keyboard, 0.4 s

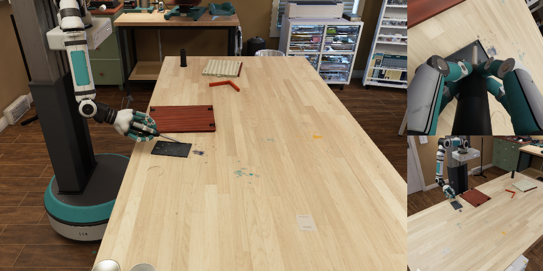R -208 665 1139, 87 47 13, 10 8 -99, 26, tips 0 -20 146, 17 -6 146, 11 16 146, -13 19 147, -22 -7 146. Base. Camera 1505, 0 52 86, 100 0 0

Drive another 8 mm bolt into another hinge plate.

> a7 f18 s1 i3 e1 l5 x14
